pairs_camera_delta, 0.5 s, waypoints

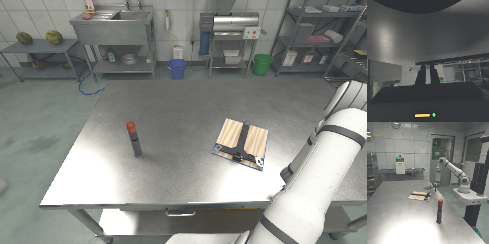R 604 254 769, 86 20 47, -23 -67 71, 10. Base. Head 0 43. Camera 731, 0 -73 -69

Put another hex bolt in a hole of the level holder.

position x=-1 y=+3 z=+2 rotation rx=+0.1 ry=-0.8 rz=-0.4 | base forward=+0 left=+0 turn_left=+0.0
